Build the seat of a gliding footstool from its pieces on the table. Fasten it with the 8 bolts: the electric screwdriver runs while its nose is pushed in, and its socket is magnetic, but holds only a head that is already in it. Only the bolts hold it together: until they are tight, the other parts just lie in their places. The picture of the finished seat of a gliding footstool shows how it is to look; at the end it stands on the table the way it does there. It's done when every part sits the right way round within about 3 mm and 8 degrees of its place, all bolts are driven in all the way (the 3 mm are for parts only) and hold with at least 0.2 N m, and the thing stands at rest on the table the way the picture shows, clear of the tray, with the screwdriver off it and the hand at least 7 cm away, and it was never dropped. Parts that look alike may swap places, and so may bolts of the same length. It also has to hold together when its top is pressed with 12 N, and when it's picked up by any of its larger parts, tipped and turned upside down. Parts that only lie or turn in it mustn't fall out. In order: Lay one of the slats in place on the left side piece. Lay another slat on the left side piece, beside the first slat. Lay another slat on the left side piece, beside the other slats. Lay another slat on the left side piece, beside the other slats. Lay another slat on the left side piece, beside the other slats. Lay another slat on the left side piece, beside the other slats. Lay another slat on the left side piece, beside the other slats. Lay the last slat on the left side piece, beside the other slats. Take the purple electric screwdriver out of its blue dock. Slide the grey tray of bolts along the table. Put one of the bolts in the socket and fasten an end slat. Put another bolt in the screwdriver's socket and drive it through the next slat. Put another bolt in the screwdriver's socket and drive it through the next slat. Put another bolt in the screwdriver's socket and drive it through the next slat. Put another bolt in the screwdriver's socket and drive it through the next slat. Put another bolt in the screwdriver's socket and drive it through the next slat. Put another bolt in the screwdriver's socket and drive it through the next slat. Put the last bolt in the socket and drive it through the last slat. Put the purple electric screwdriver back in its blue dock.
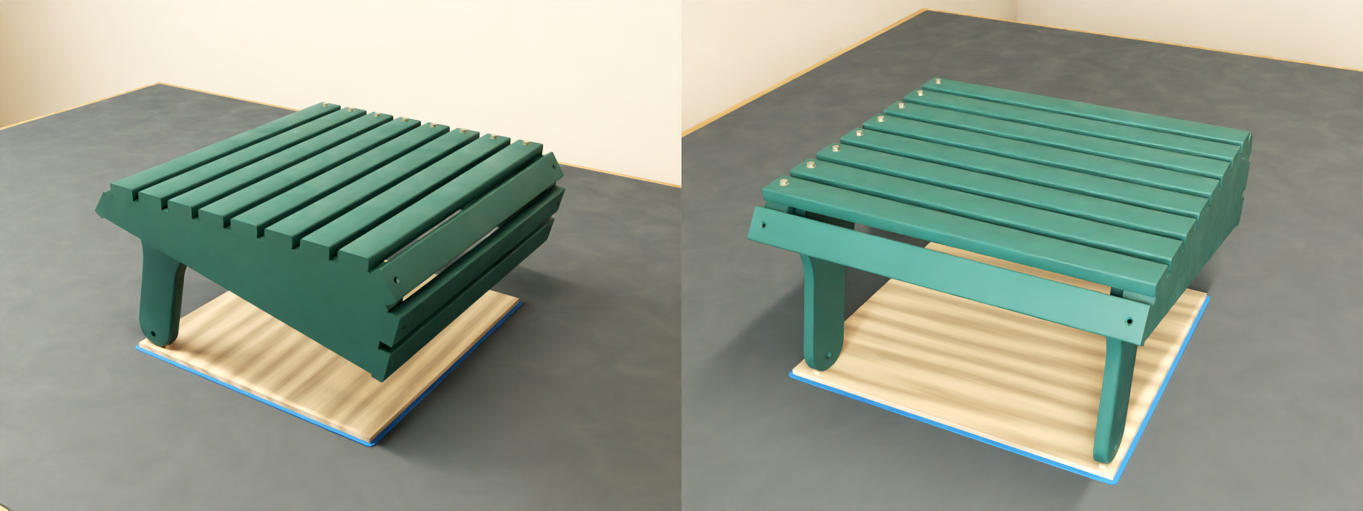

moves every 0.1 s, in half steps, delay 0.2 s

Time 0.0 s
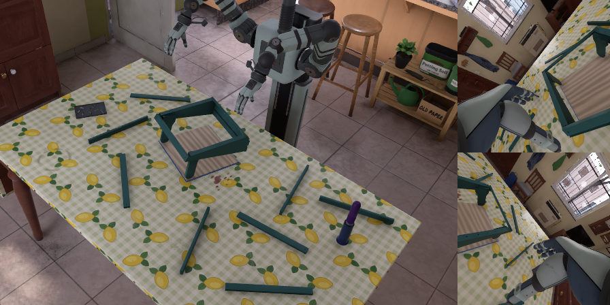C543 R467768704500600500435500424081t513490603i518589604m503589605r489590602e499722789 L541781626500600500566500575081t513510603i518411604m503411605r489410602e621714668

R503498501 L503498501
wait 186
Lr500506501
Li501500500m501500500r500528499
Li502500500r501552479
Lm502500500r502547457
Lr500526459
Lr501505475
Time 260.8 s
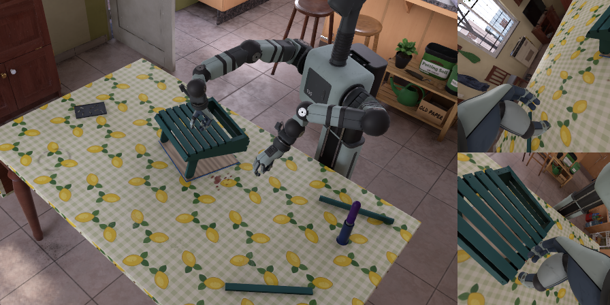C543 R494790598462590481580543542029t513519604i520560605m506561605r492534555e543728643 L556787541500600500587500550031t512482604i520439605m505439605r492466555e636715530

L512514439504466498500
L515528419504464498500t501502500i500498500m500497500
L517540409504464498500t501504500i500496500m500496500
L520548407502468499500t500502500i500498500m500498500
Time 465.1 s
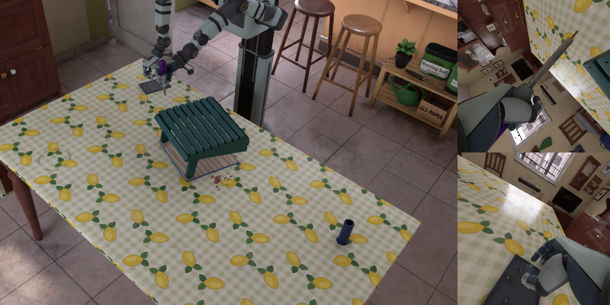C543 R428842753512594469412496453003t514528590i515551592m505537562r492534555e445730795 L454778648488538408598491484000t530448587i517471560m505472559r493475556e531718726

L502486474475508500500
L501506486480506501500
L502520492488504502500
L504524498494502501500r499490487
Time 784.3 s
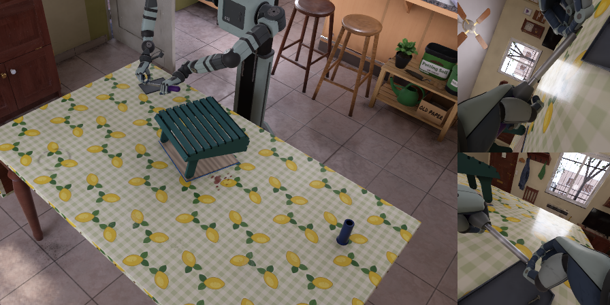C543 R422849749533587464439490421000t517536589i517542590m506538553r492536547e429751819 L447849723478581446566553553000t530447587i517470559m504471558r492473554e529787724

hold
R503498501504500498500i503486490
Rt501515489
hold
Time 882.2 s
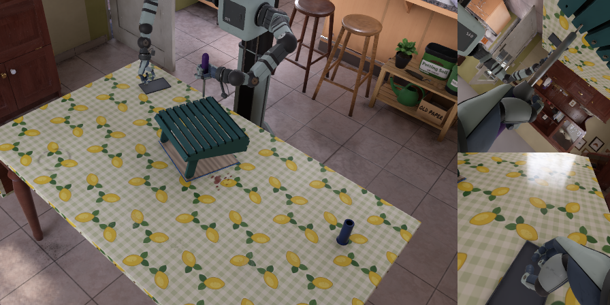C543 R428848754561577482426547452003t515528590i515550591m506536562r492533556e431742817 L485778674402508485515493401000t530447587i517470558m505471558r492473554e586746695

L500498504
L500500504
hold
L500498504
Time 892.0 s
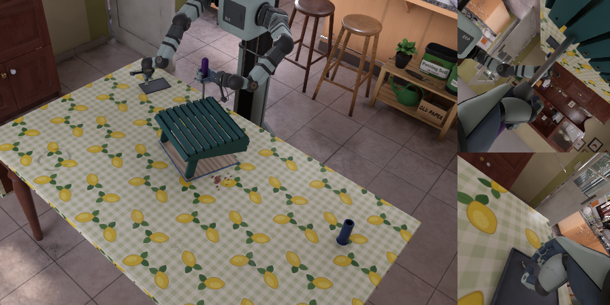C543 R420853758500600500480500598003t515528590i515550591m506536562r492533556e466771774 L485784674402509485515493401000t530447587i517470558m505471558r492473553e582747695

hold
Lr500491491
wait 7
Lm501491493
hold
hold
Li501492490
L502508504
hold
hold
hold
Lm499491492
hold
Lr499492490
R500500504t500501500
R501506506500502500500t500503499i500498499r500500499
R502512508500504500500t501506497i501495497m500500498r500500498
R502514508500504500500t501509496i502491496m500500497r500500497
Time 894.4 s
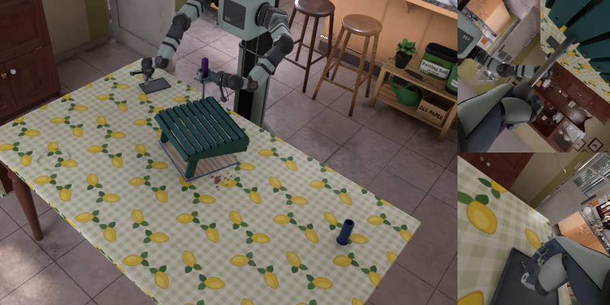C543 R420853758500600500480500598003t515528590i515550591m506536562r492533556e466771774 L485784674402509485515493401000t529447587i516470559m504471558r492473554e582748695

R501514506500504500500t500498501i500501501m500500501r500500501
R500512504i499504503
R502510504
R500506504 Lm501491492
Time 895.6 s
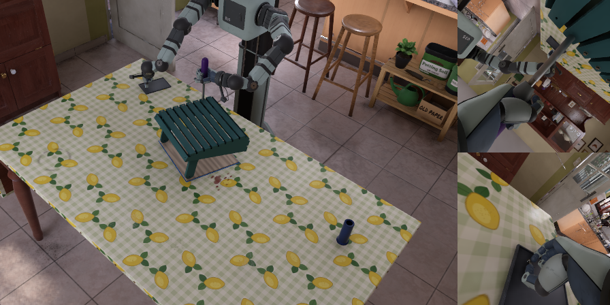C543 R420858759500600501483499599001t515529590i515550592m506536563r492533556e467777775 L485784674402509485515493401000t530447587i517470559m505471558r492473554e582748695

R502504504 Li501492489
hold
R500502504
hold
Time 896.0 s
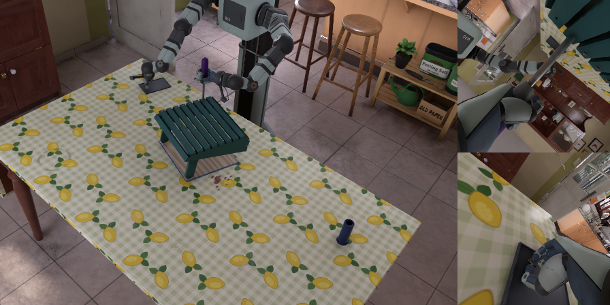C543 R420859758500600501483499599001t515529590i515549591m506536563r492533556e468778775 L485784674402509485515493401000t530447587i517470559m504471558r492473554e582748695

Ri500501501
hold
Rt499500501
Rt500501500i500500501
Rt500504499i500497499m500500498r500501498
Rt501506498i501496498m500500497r500500497 Lm501491492
Ri501496498
Rm500500497r500500498
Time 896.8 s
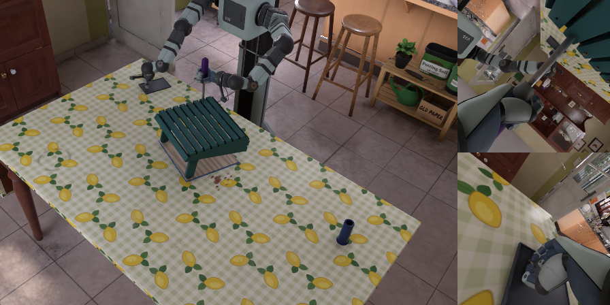C543 R420859758500600501483499599000t515531590i516548591m506536562r492534555e468778775 L485784674402509485515493401000t530447587i517470559m504471558r492473554e582748695

R502502504t500501500i500499500m500500497r500500498
Rr500500498
Rm500500497r500500498
Ri500498500
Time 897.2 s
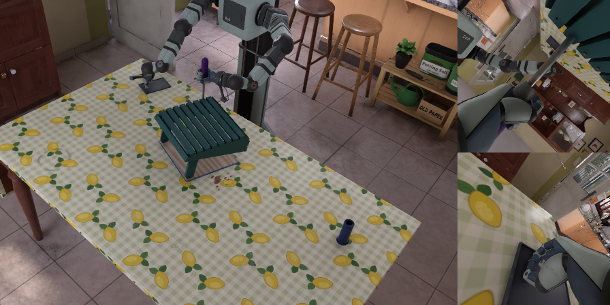C543 R420859758500600501483499599000t515534589i516546590m506536558r492534552e468779775 L485784674402509485515493401000t530447587i517470559m505471558r492473553e582748695

Rm500501499r500501499
Lm499491492
hold
Rt500502499 Lr500491490
hold
R502504504 Li501492489
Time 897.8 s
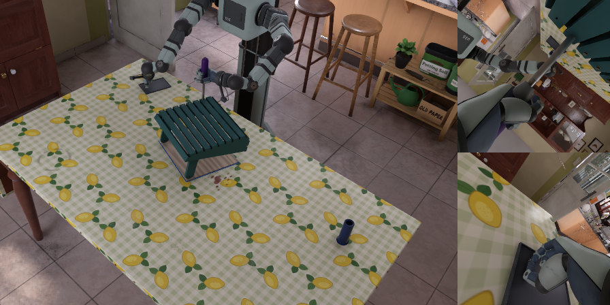C543 R420859758500600501483499599000t515534589i516546590m506537556r492535550e468779775 L485784674402509485515493401000t530447587i517470559m504471558r492473553e582748695

hold
hold
Ri500498500m500500499r499501499
Rt500503499i500497499m500500498
Rr500501498e494480497 Lm501491492
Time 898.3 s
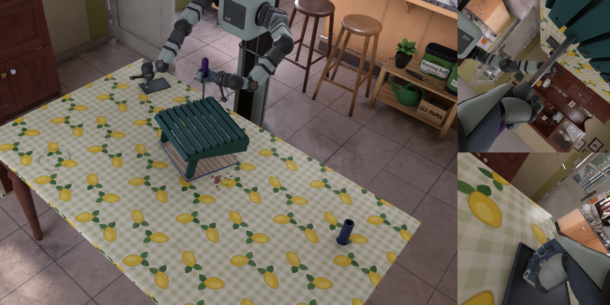C543 R420859758500600501483499599000t515534589i516546590m506537556r492535550e468779775 L485784674402509485515493401000t530447587i517470559m504471558r493473553e582748695

Rm500501498
R502502504 L502506504
R502498504r500500499 L502502504
R502496504 L502498504
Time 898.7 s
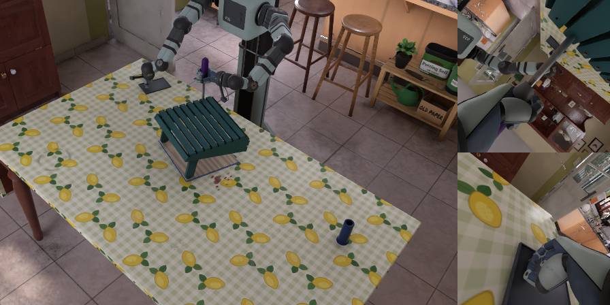C543 R420859758500600501483499599000t515534589i516546590m506538553r492536548e467775775 L485784674402509485515493401000t530447587i517470559m505471558r493473553e582748695

R502494504 L503492505
R502490504 L505488504
R503486505i501496499 L505484504m499491492
R501482506 L507478505
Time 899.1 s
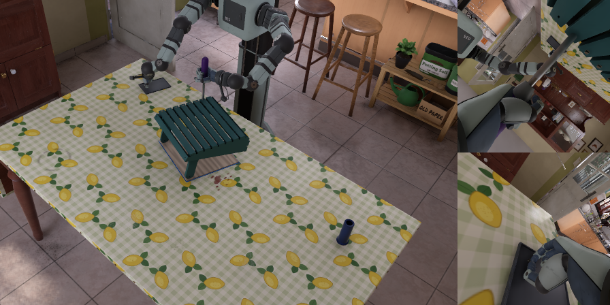C543 R420859758500600501483499599000t515534589i516546590m506538553r492536547e467774775 L485783674402509485515493401000t530447587i517470559m505471558r493473553e583747695

R502480508t501503499 L513480507r499492490
R502486508t501504499 L511486508
Ri500496498
hold
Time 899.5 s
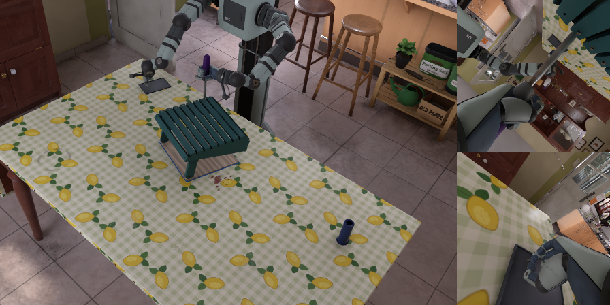C543 R420856758500600501483499599000t515534589i516545591m506538553r492536547e466771774 L487780674402508484515493401000t530447587i517470558m504471558r493473553e585745695

hold
L500498504
hold
hold
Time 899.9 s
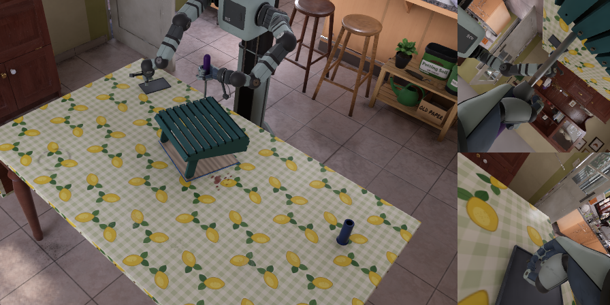C543 R420855758500600501483499599000t515535590i516545591m506538553r492536547e466770774 L487779674402508485515493401000t530447587i517470558m504471558r492473553e585744695

hold
hold
hold
hold
hold
Ri501495497 Lm500491493
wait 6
R501494506t501506497i502493495 L500492504
R500482504498498501500t502511494i503489492m500499501r500500501 L500480504502500499500r499492490
R498474505496496500500t502514491i502486489 L498470508504498500500
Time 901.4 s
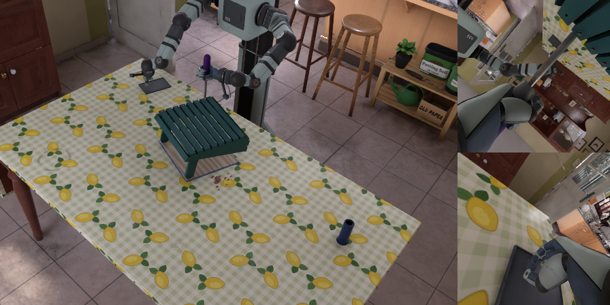C543 R420855758500600501483499599000t515535590i516545591m506538553r492536547e466770774 L487780674402508485515493401000t530447587i517470558m505471558r492473553e585744695

R499478507490490503500r500501500 L490470515512496498500
R501486511487484505500t503515491i503485489m500500499r500500499 L478478523521492498500
R502490508484480504500r500500499 L463490536528490496500m500491492
R501492506482478505500m500501499 L450506547529488496500
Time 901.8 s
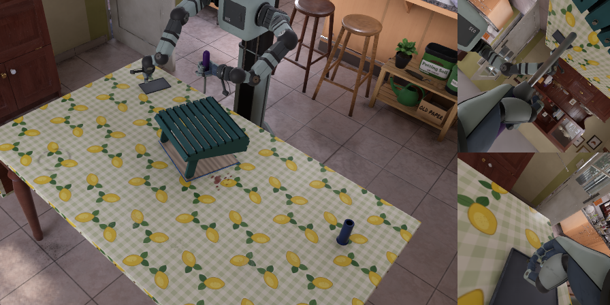C543 R420852758499600496478504597000t514535590i516545591m506537554r492536548e464763774 L486775676402510483517499401000t530447587i517470558m505471558r492473553e586742696

R501494506480476506500 L440522557531486495500
R503496505479476507500e463460533 L433536561530484493500
R503496505479476507500i504485488 L430544560526484493500
R503496505479478507500 L429548559523486492500
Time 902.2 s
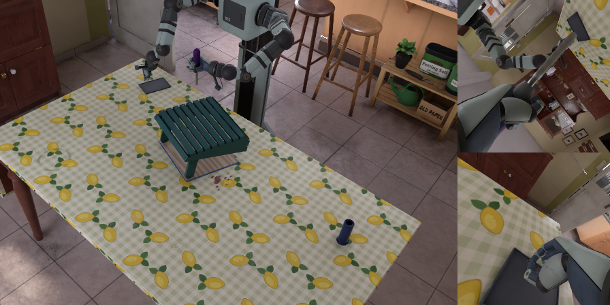C543 R420850759497599485464513592000t514535590i516545592m506538553r492536547e456749779 L476777683404516478525517405000t530447587i517470558m505471558r492473553e582741696

R501496506480478506500 L429550559520486491500
R501498506480478506500 L429552559518484491500
R501498506480476509500 L427550558516484491500e430536508
R502496508480476509500 L427552558516484491500
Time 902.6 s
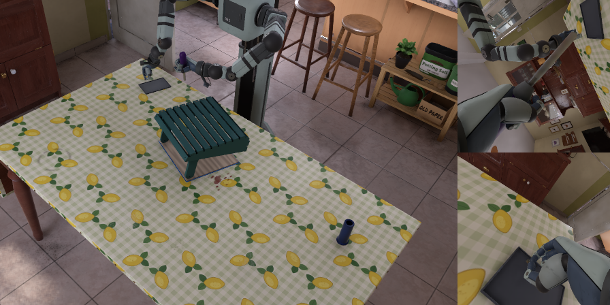C543 R420850758496595469448524582000t514535590i516545591m506538553r492536547e450742786 L462787695408526472536532412000t530447587i517470558m505471558r492473553e570745696

R504498507481478508500 L426552556515482490500
R503498505479478507500 L427554555513482491500
R503498505480478509500 L427552555513480491500
R502498508480478509500 L429552554512478489500e427546537
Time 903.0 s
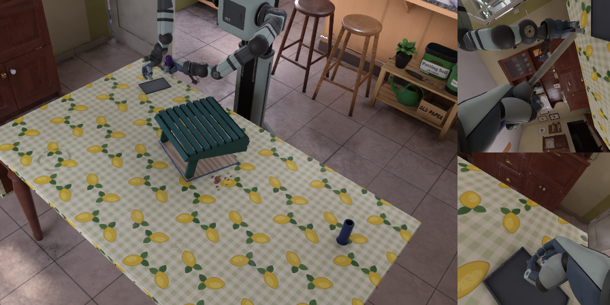C543 R421849759497589454433532566000t514535590i516544591m506538553r492536547e446738791 L444800707414536464549540423000t530447587i517470558m505471558r492473553e556752699

R504498507480478509500 L431546553510478490500
R504498507480478509500 L436544550510478490500
R504500507481478508500t503515490i503487491 L441540547508478489500
R501498506480478509500 L449532541506478490500
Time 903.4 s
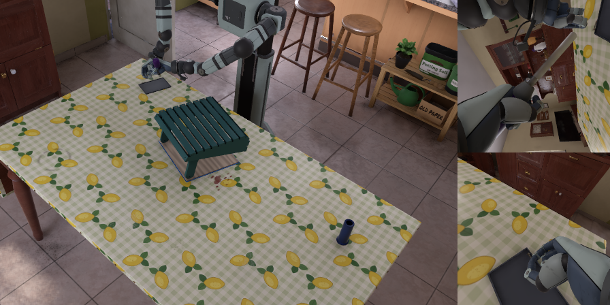C543 R421849759500581441421536549000t515536590i516543590m506538553r492536547e442737796 L429812718423545455563542435000t530447587i517470558m505471558r492473553e541761706

R503498501505508497500 L523484488497508504500e519494485
R504498498i503486490
Rt503515489
hold
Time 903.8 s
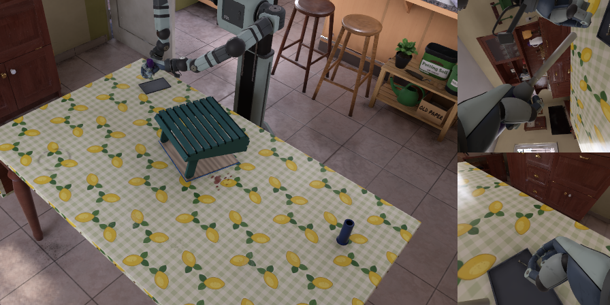C543 R420849760502578438419538545000t515537590i516544591m506538553r492536547e439738800 L426814720426547452567541438000t530447587i517470558m505471558r492473553e533765712

R497500504500500500500i503485490
hold
hold
Rt503516489i503485489
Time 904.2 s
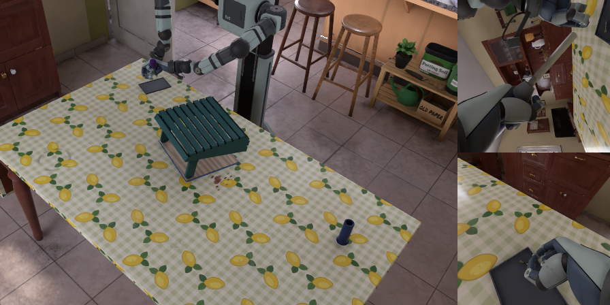C543 R421849759501579439419537546000t515537590i516543591m506538553r492536547e440737798 L427814719425547454565542437000t530447587i517470558m505471558r492473553e537763709

Rt503515490i503486490
Ri503487490 Lr500491490
Rt502513491i502488491m500500501r500500501 L503498501
Rm500499501
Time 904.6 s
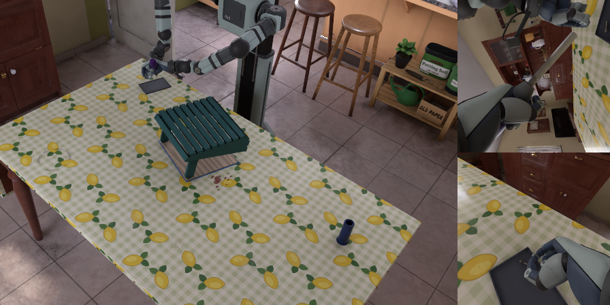C543 R421849760501579439419537546000t515536591i516543592m506538553r492536547e440737798 L427813719425547454565542437000t530447587i517470558m505471558r492473553e536763709

hold
Rm500500501
hold
hold
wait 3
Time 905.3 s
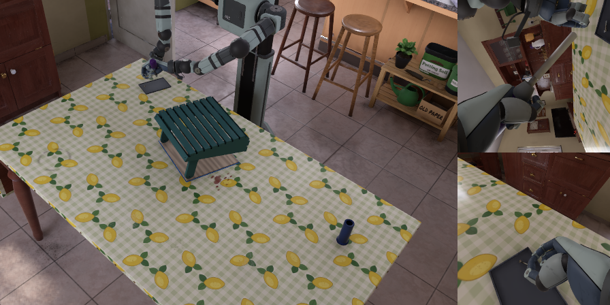C543 R421849760501579439419537546000t515536591i517543592m506538554r492536548e440737798 L427814719425547454565542437000t530447587i517470559m505471558r492473553e537764709

hold
hold
hold
hold
hold
Lr499492490
hold
hold
hold
hold
hold
hold
hold
hold
hold
hold
hold
hold
hold
hold
hold
hold
hold
Li501492490
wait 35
Lm501491492
hold
hold
Lm500491492
hold
hold
hold
Lm499491492
hold
hold
hold
hold
hold
hold
hold
hold
R502490508501500502500t501511493i501491493m500499501r500499501 L503484501
R503480514504500503500t501506496i501495496m500499504r500499504 L503468501
R502478512511500508500t500498499i500502499m500500505r500498506 L504448500499498498500
R505482504520498512500t499492500i498507500m499500505r500498506 L506434499495498498500
R503486494527496513500t499492500i498507501m499500505r500499504 L511426492483498498500
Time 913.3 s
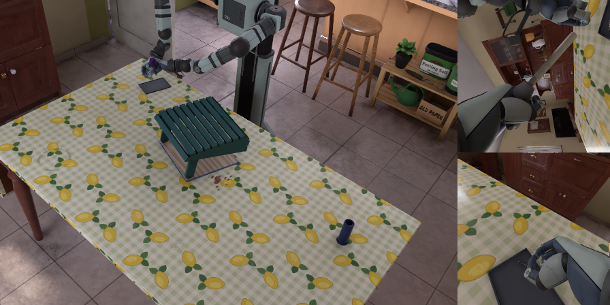C543 R421847761501580440419536547000t515537591i517543592m506537556r492535549e440736799 L427811719425547454565542437000t530447587i517470559m504471558r492473553e537761709

R502490487533494512500 L518428483473496496500
R499496485536494508500i499502500m500500502 L525432475466494496500e521442493
R498500483537492505500 L530434468464492497500
R493502483538490502500 L534436461464492497500m501491492
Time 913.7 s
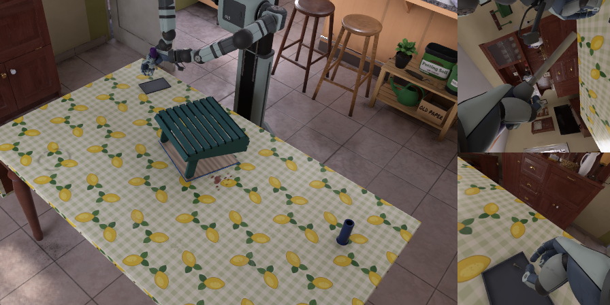C543 R421845761495589456415520549001t514529590i516549592m505537562r492534555e447734791 L429797717426542447567534434000t530447587i517470559m504471558r492473553e539749707

R491502484536488499500 L535432459464492497500
R494506489532488496500 L535440459466494496500
R496506493529488496500 L534444461468494495500m500491492
R494510494525490496500 L530450468470494496500
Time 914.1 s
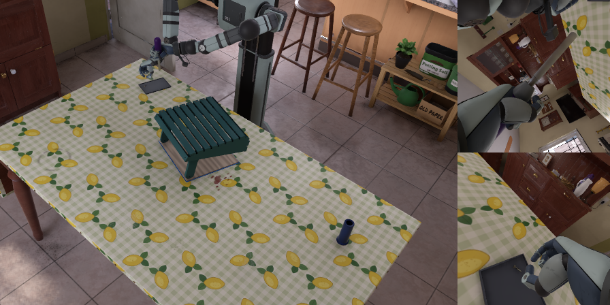C543 R420846758496598480412506547002t514529590i515550592m505537562r492534555e455738783 L435783709430528434571514431000t530447587i517470559m505471558r492473553e546736706

R496516497519492497500 L525456475476494497500r500491490e522472499
R499522498511496499500 L520462482481496499500
R501526502 L517466484487498498500
R503520501 L512476489
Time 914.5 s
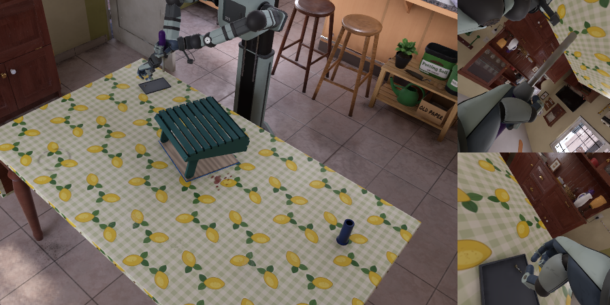C543 R419848757500600498409501541002t514529590i515550592m505537563r492534555e459743778 L441773702434514427574498433000t530447587i517470559m505471558r492473553e552727706

L507488496497498499500m499491492
R501500502
L500498504500500500500
Lr499491490
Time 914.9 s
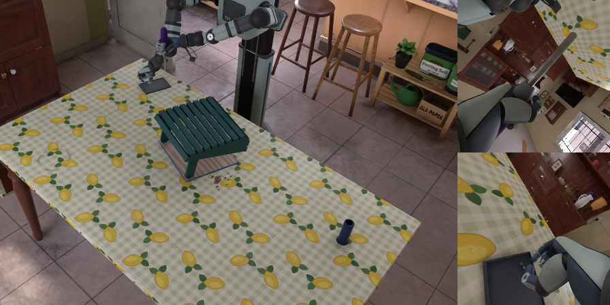C543 R419853757500600500408500540002t514529590i515550592m505537563r492534555e459747777 L444768699435510425575493434000t530447587i517470559m505471558r493473553e555724706

hold
hold
hold
hold
Lm500491492
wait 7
Lr499492490
hold
hold
R502500504
R500506504
R501512506
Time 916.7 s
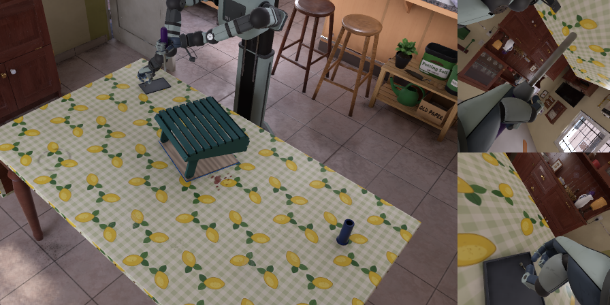C543 R419853757500600500408500540002t514529590i515550592m505537563r492534555e459747777 L443768699435510425575493434000t530447587i517470559m504471558r492473553e555724706

R501516506500502500500 Lm501491492
R500516504
R499512503
R501508502 Lm500491492
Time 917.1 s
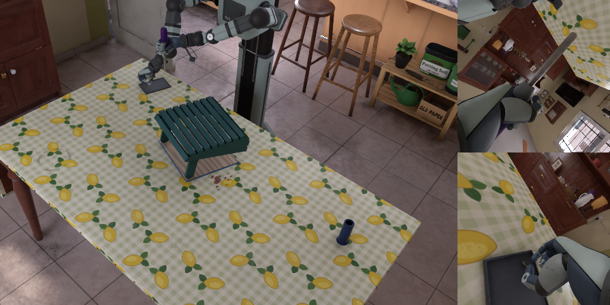C543 R419856757500600500409500541002t514529590i515550592m505537563r492534555e459749777 L443768699435510425575493434000t530447587i517470559m505471558r492473553e555724706

R504506503
R504504503
R501504502 Li501492489
R501504502
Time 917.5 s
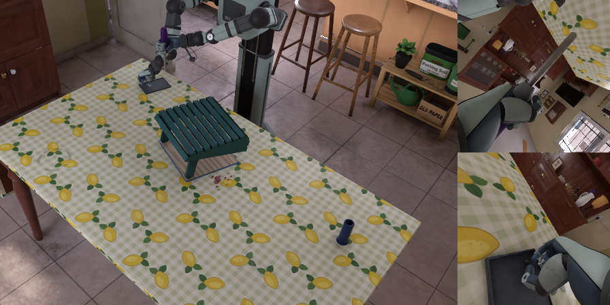C543 R419858757500600500409500541002t514529590i515550592m505537563r492534555e459751777 L443768699435510425575493434000t530447587i517470559m505471558r492473553e555724706

R502506504
R502504504 Lm499491492
R501502502
hold
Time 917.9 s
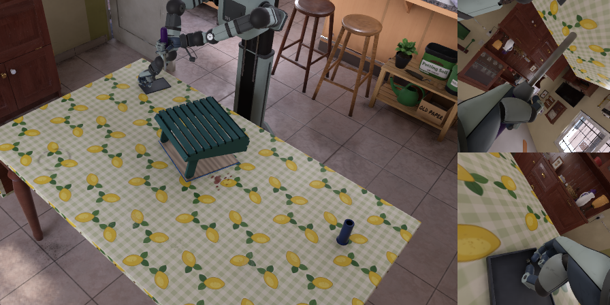C543 R419859757500600500409500541002t514529590i515550591m505537563r492534555e459753777 L443768699435510425575493434000t530447587i517470558m505471558r492473553e555724706

hold
Ri500500501
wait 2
Rt500502500i500499501 Lm500491492
Ri500499500
Rt501504499i501497499m500500498r500500498
R503502501t501505498i501496498m500500497
Ri501496498r500500497
Rt500503499i500497499m500500497
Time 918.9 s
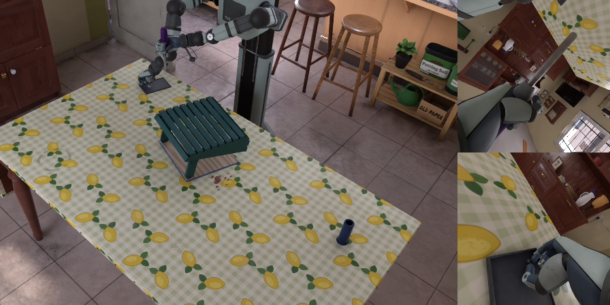C543 R418859757500600500409500541000t515531590i516548591m505537562r492534555e459753776 L443768699435510425575493434000t530447587i517470558m504471558r492473553e554724706

R502500504t500501500i500499500r500500498
R502502504m500500497r500500498
Rt500502499i500498500r500500498
Rm500500497r500501498
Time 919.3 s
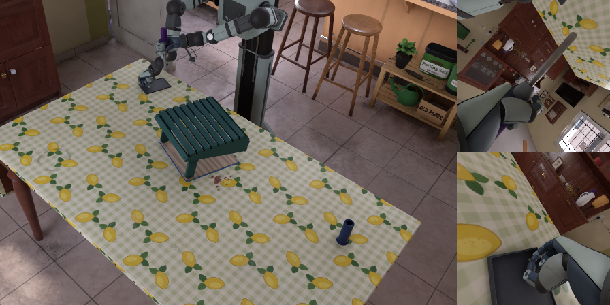C543 R419859757500600500409500541000t515534589i516546590m505537558r492534552e459753776 L443768699435510425575493434000t530447587i517470558m504471558r492473553e554724706

hold
Rr500501499
Rt500503499i500497499m500501499r500501498
Rm500501498 Lm501491492
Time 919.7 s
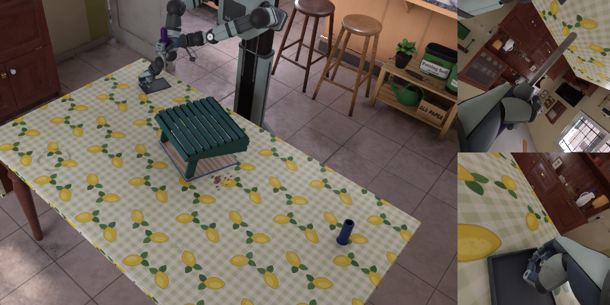C543 R419859757500600500409500541000t515534589i516545590m505537555r492534550e459753776 L443768699435510425575493434000t530447587i517470558m504471558r492473553e554724706

hold
Rr500501499
hold
Lr500491490
hold
Lm499491492
hold
R502502504 Li501492490
R502500504
R502498504
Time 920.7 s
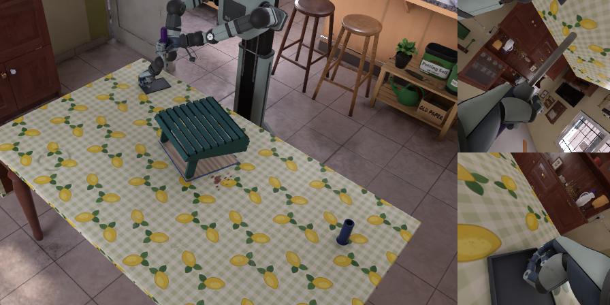C543 R418859757500600500409500541000t515534589i516545590m505538553r492536547e459753776 L443768699435510425575493434000t530447587i517470558m505471558r493473553e554724706

R502494504
R502492504 Lr499491490
R499488503
R499484503t501503499
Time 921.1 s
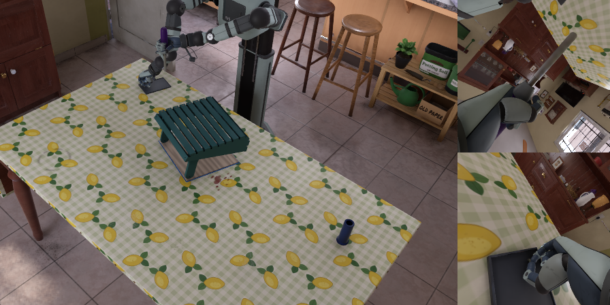C543 R419859757500600500409500541000t515534589i516545590m505538553r492536547e459753776 L443768699435510425575493434000t530447587i517470558m504471558r493473553e554724706

R501482502i501496499
R504482503
R502488504t500504499i501496498
hold
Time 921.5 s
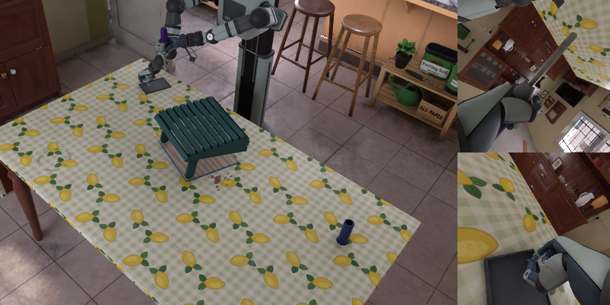C543 R419856757500600500409500541000t515534589i516545591m505538553r492536547e459750777 L443768699435510425575493434000t530447587i517470558m504471558r492473553e555724706

Rt500505498
hold
hold
Ri500495497
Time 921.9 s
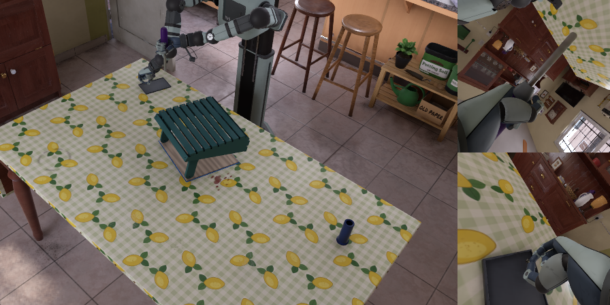C543 R419855758500600500409500541000t515534590i516545591m505538553r492536547e459749777 L443768699435510425575493434000t530447587i517470558m504471558r492473553e555724706

hold
hold
Lm501491493
hold
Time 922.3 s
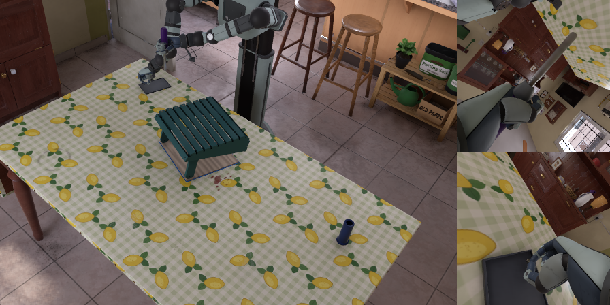C543 R419855758500600500409500541000t515534590i516545591m505538553r492536547e459749777 L443768699435510425575493434000t530447587i517470558m504471558r492473553e555724706

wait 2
Lr499492490
R503490501t501508496i502492495m500500501r500500501 L502490504m499491492
R503476501500498500500t502513492i503487491 L502476504
R504468498496494497500t502515490i503486489 L499472510503498505500
R507470496492488493500i503485489r500500499 L492482518507492512500
R510478493486482491500m500500499 L478510527511490517500
